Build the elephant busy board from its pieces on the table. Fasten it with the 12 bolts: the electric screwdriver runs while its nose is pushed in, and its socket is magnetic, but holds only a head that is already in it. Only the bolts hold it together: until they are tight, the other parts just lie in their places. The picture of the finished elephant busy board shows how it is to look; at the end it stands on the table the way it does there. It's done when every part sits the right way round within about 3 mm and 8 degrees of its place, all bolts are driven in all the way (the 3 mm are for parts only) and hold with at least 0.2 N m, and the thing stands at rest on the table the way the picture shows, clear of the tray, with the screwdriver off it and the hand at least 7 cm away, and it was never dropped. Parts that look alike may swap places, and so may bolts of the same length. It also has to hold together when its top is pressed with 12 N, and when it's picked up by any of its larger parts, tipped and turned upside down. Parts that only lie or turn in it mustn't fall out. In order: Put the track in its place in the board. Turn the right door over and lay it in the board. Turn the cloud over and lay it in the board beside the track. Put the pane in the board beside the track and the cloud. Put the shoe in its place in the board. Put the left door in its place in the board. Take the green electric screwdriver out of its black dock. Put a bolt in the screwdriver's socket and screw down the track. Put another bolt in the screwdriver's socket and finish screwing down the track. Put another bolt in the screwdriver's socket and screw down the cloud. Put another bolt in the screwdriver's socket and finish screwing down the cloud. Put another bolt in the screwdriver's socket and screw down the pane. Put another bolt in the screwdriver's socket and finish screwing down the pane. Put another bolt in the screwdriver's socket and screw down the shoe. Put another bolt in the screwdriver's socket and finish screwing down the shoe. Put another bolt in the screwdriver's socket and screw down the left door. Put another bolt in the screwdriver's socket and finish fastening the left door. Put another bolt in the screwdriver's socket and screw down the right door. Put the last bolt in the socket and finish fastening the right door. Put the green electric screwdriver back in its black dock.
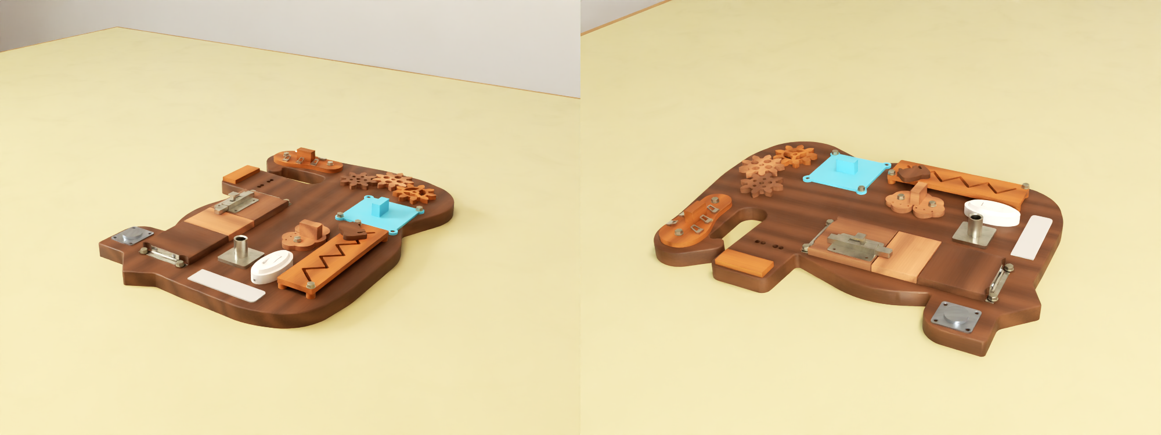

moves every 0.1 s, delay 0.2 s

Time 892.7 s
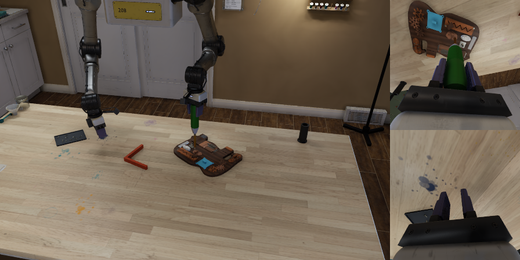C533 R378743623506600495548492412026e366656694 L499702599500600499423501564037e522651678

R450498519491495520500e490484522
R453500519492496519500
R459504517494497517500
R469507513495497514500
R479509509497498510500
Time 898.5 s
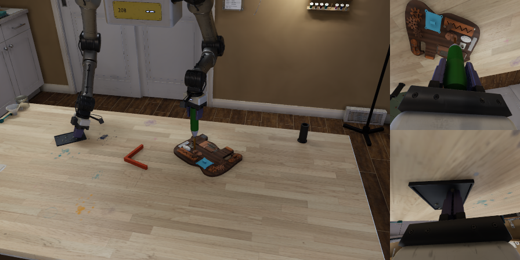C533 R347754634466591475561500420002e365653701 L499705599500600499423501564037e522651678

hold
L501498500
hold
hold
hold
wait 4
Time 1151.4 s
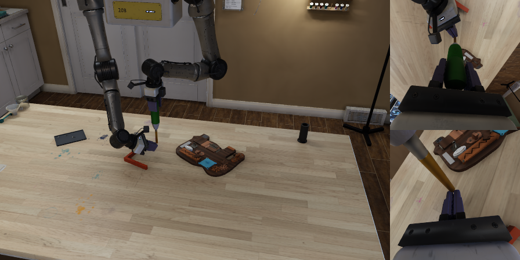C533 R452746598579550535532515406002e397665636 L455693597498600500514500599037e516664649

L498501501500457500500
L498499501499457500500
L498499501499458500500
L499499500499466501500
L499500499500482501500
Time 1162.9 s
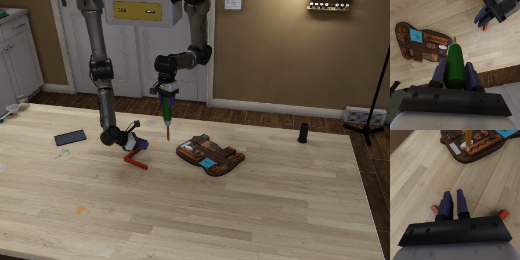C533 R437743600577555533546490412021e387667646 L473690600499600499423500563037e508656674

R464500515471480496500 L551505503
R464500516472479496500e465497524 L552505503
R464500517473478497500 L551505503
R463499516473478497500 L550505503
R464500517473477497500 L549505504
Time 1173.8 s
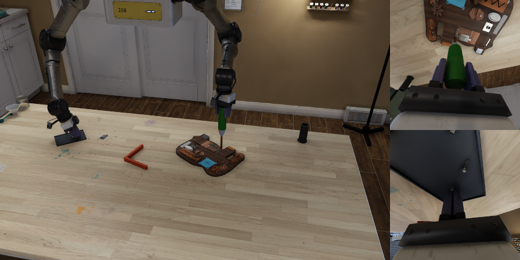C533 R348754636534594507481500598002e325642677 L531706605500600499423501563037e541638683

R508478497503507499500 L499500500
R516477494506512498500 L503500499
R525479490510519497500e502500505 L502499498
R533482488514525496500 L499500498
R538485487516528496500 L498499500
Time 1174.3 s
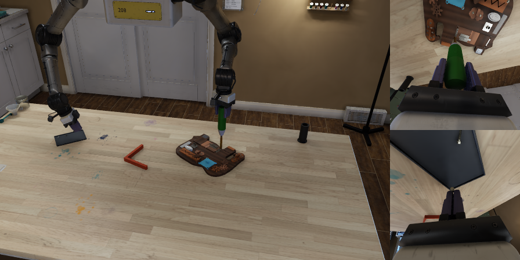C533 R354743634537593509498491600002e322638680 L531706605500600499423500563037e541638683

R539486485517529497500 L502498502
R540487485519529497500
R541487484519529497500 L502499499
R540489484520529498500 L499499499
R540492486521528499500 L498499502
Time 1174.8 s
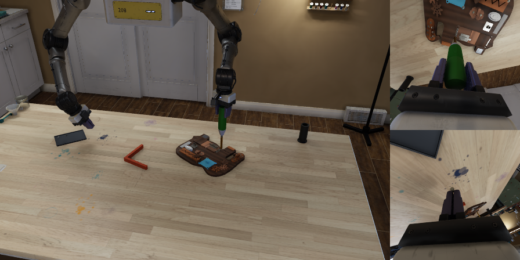C533 R374735626548586515546460580002e330645680 L531706605500600499423500563037e541638683

R540496486521527499500
R540499485522527499500e533522492 L500499500
R540500484523527499500 L501500499
R541500484523526500500 L501502499
R540500485524525501500 L500502500
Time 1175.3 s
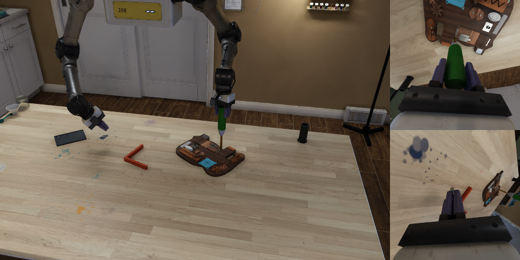C533 R395733618559578521573438527002e346656676 L530706605500600499423501563037e541638684

R539501485525524501500 L500503500
R538502486525523501500 L500503500
R539504486525523502500 L500503500
R539507486526523503500
R538509486527522503500
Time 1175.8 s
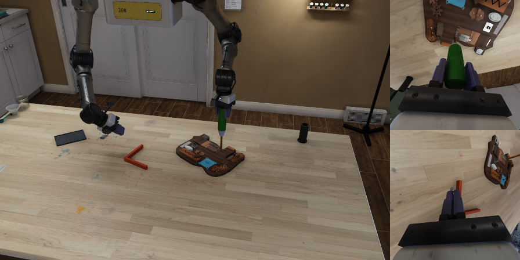C533 R416734611567569527573441466002e364664667 L530707605500600499423501563037e541638683

R537511486527521503500
R538513486528520503500
R538515486528519503500 L500502500
R537515486529519504500
R534514488527517504500
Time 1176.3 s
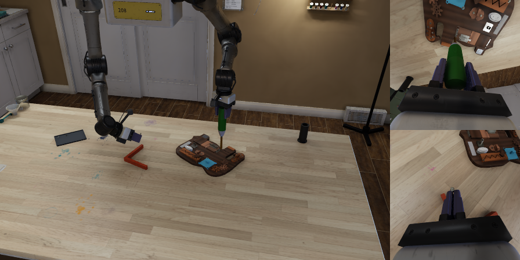C533 R437741604575557532553476419002e384668653 L530707605500600499423500563037e541638683

R530512490523514504500 L500503500
R523509492517510503500
R515506493512507502500
R507503496507504501500 L499502501
R502501498
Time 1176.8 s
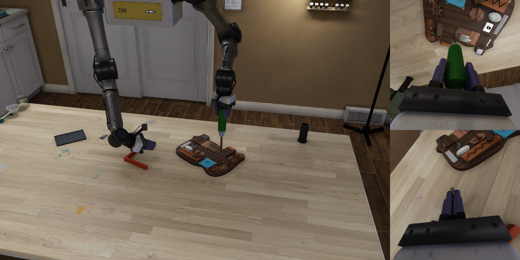C533 R451746599580549535533513406002e397665637 L531707604500600499423500563037e541639683

hold
hold
hold
hold
L500502500
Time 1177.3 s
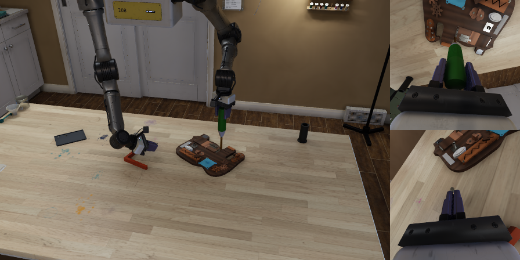C533 R452746598580548535532515406002e398665636 L530707605500600499423501563037e541638683

hold
L501503500
hold
hold
L500502501
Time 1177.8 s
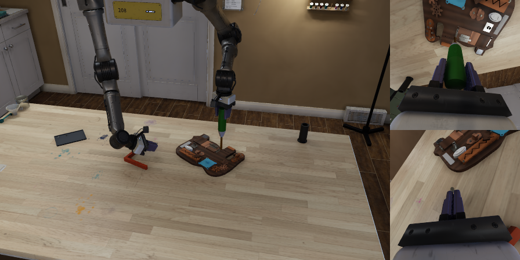C533 R452746599580548535532515406002e398665636 L531708605500600499423500563037e541639683

hold
L500503501
hold
hold
hold
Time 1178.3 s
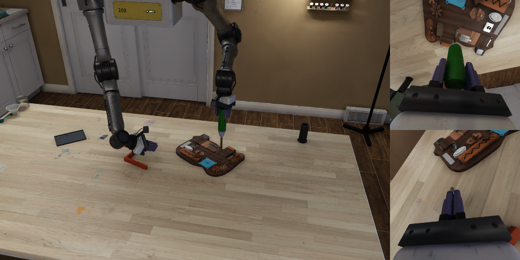C533 R452746599580548535532515406002e398665636 L531708605500600499423500563037e541638683

hold
hold
hold
hold
hold
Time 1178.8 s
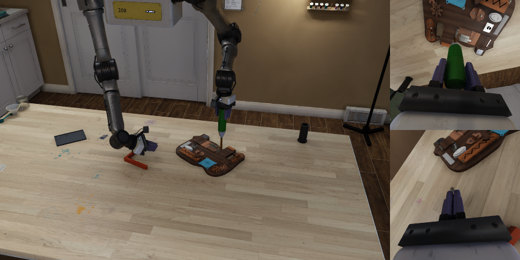C533 R452746599580548535532515406002e398665636 L531708605500600499422500563037e541639683

hold
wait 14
L500499501
L500497500501500500500
L501498492506500501500e503510485
L501500482512500501500
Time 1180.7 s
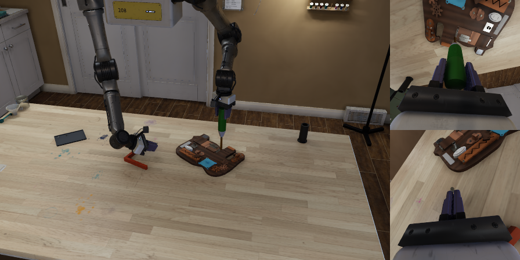C533 R452747599580548535532515406002e398665636 L531707605500600499423500563037e541638683

R500500500 L501501476516500501500
L502501477515500501500
L502503478514500501500
L502504477515500501500
L501506475515500501500e507512451
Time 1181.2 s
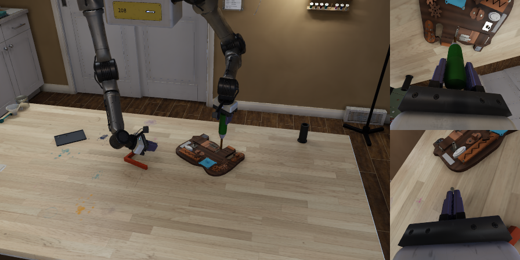C533 R452747599580548535532515406002e397665636 L531709594497597524423483561037e545649662

L502506476514500501500e510506452
L502501484509500501500e512500468
L501496493e511495487
L501492500e511493497
L500490500e511493498
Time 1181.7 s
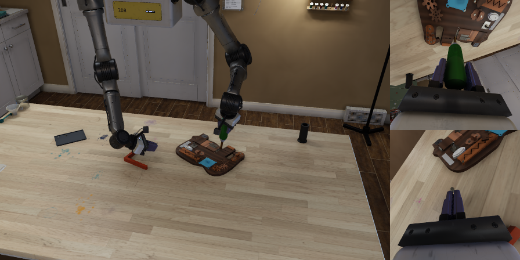C533 R452746599580548535532515406002e398665636 L532710585496590543423470556037e550651643

L498485499499500500500e514491498
L494481502e517487499
L486479504497500500500e519486498
L475480504496500500500e518486496
L463483506494500500500e516488491
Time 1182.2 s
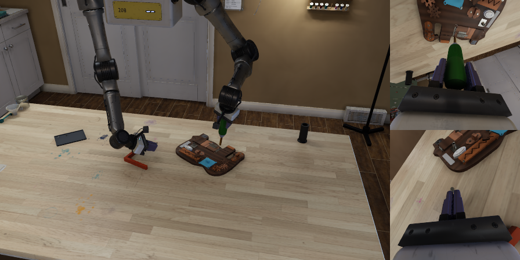C533 R452746599580548535532515406002e398665636 L529703585496591540423472557037e558646643

L455486507493500500500e508494491
L451489509492500500500
L449490509492500500500
L449490510492500500500
L449489510492500500500
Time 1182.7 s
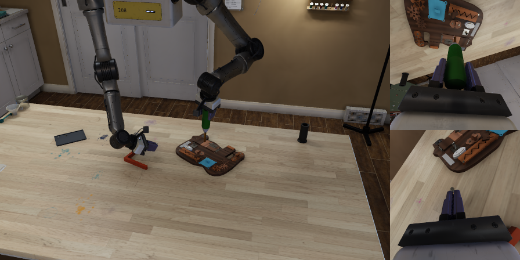C533 R452747599580548535532515406002e398665636 L506696589497596528423480561037e558646641

L450489511492500500500
L450489510492500500500
L451489510492500500500
L450488511492500500500
L451488510492500500500e460518502
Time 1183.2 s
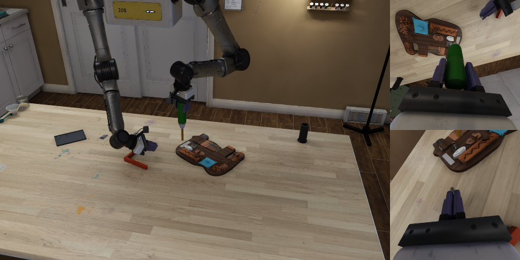C533 R452747599580548535532515406002e398665636 L480691595499599512423491563037e543656641

L454490507493500500500
L462493504495500500500
L470496503496500500500
L479499501
L487501500
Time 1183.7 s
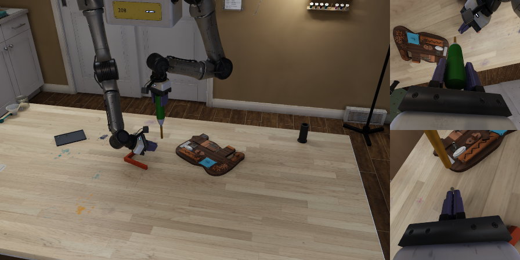C533 R452747599580548535532515406002e398665636 L458687598500600500423500563037e524664640

L495500498
L499499499
hold
hold
L500499500499501500500
hold
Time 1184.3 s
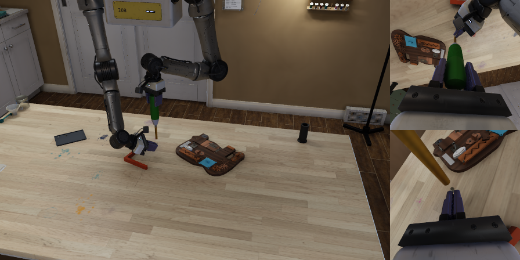C533 R452747599580548535532515406002e398665636 L454688598499600500423500563037e521664640

hold
hold
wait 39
L500501501
L501504504
L501506504
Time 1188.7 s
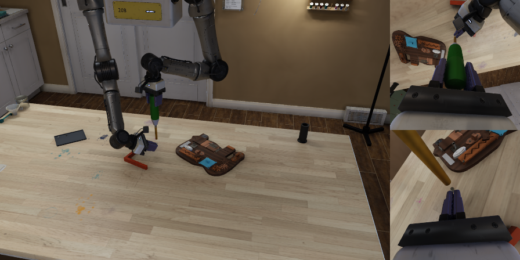C533 R452747599580548535532515406002e398665636 L454688598499600499423500564037e522664640

L500507502
L499507500
L500505500
L500503500
L500503499
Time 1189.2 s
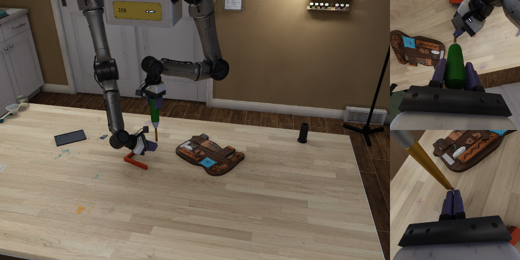C533 R452747599580548535532515406002e398665636 L454692599499600499423500564037e523664641

L500502499
R500499500 L500501499
L500500499
L500500498
L500500497
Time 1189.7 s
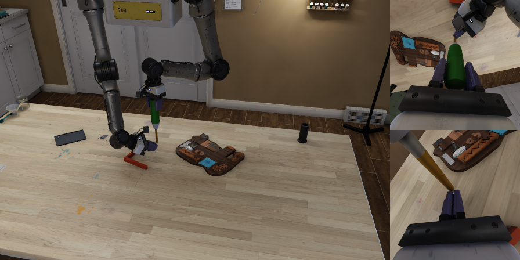C533 R452746599580549535532515406002e397665636 L454693599500600499423500564037e523664641

L500500496
L499499496499512500500
L499499497499529500500
L499499497499540501500
R500500500 L499499498498543501500
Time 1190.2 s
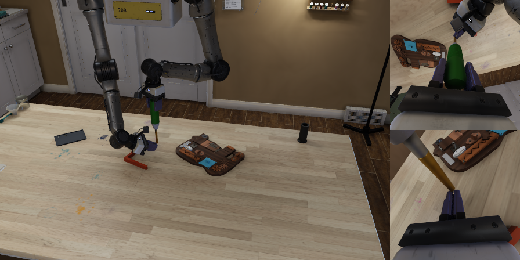C533 R452746599580548535532515406002e397665636 L454693597500600501437500577037e525664635

L499499499498543501500
L499499499499543501500
L499499499499544501500
L499499499499543501500
L499499500499543501500
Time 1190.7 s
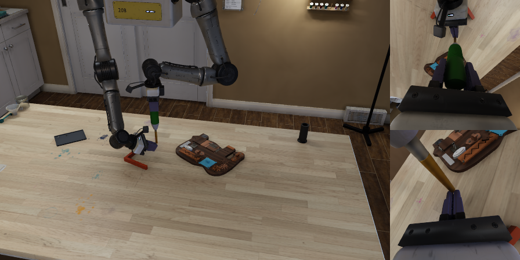C533 R452746599580548535532515406002e397665636 L454693597500600501510499599037e532661616

L499499500499543501500
L500498500499531501500
hold
L500499500
L499499500
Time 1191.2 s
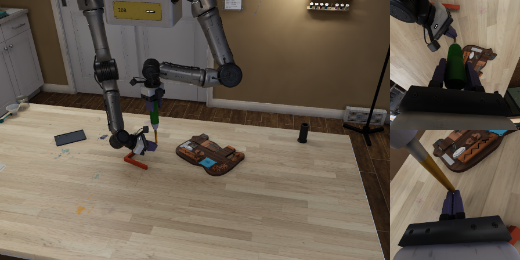C533 R452746599580548535532515406001e397665636 L454693597499600500564500577037e535657604

hold
hold
hold
hold
hold
hold
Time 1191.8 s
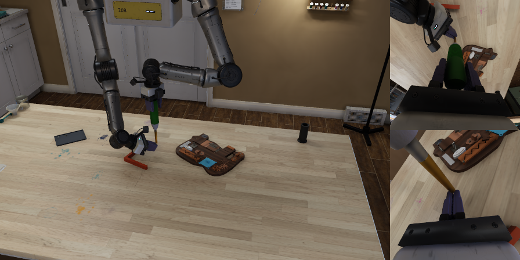C533 R452746599580548535532515406001e397665636 L453693597500600500563500577037e535657604

hold
hold
hold
hold
hold
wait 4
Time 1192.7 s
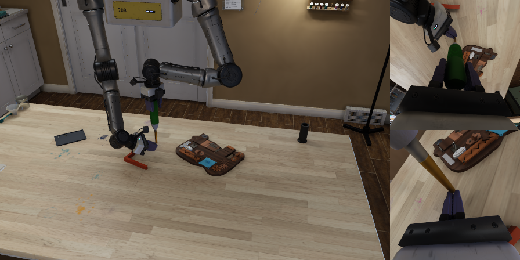C533 R452746599580548535532515406001e397665636 L453693597500600500563500578037e535657604

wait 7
R501501500500500500514
R501501500500500500509
hold
hold
hold
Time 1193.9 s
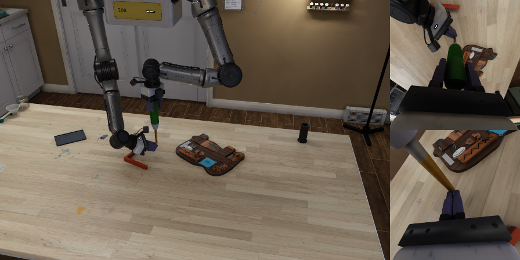C533 R452747599580548535532515406009e398665636 L453693597499600500563501577037e535657604

L501497500
L501495500
L500492500
L500490500500501500500
L499489500
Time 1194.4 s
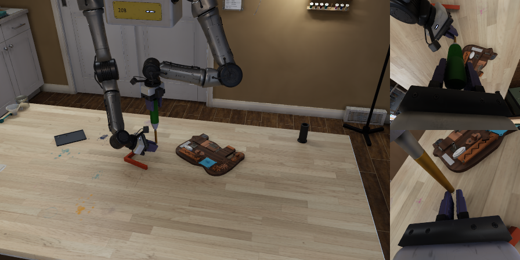C533 R452747599580548535532515406009e398665636 L454692597499600500563501578037e535657604

L500489499
L500492499
hold
hold
hold
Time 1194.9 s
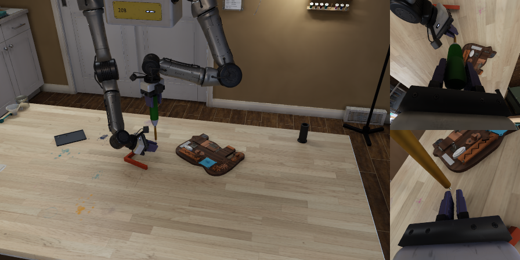C533 R452747599580548535532515406009e398665636 L453688597499600500564501577037e534656602

hold
hold
L500498500
hold
hold
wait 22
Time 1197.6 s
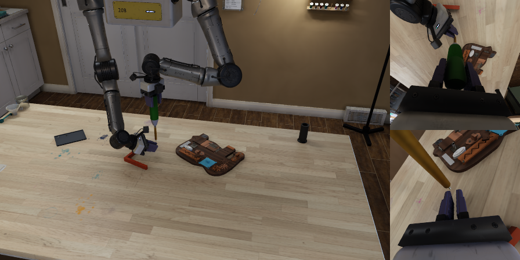C533 R452747599580548535532515406009e398665636 L453688597499600500564501577037e534656602

hold
hold
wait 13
R498499499 L502499500
R495497498 L507499500
R489496498500500502500 L516500500
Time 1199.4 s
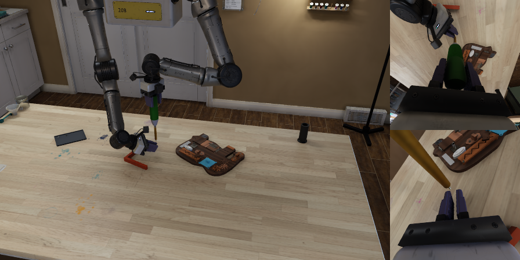C533 R452746599580548535532515406009e397665636 L454688597499600500564501577037e535656602

R482495499501500504500 L526503501
R473494503501500507517 L537504501
R464495506501501510500 L546505500
R458497511502501514500 L551505500
R453499515502501516500 L552505499500500499500
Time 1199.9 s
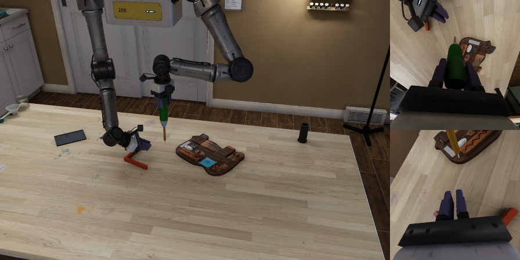C533 R440744599575556535529519406011e390667644 L469690598499600500564501577037e551648605

R450500519502502517500 L550505499
R449500520502503518500 L550506499
R451501520501503519500 L551506500
R453501519501502518500 L552504500
R453501519500503518500 L550504499
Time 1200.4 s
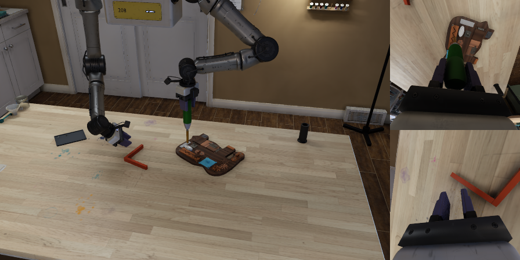C533 R414743608555576534518529406026e376667661 L496694598499600500564501577037e575626609

R452501518500503518500 L548505498
R451500518500504518500 L543506499
R450499518499504518500 L536508499
R449499520498504518500 L525508500
R450499520498504518500 L514507501
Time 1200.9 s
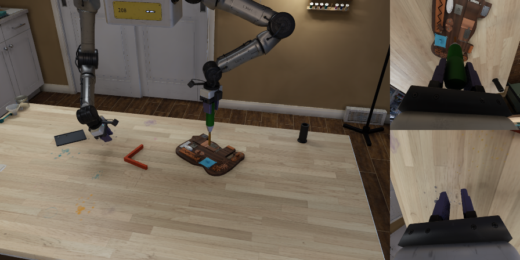C533 R388743618529590531501532405026e364663674 L519697597499600500564501577037e586604609

R450499519497504518500 L506505500
R451500518497504518500e481488520
R451501518497505517500
R450500518496505517500
R450499519495505517500
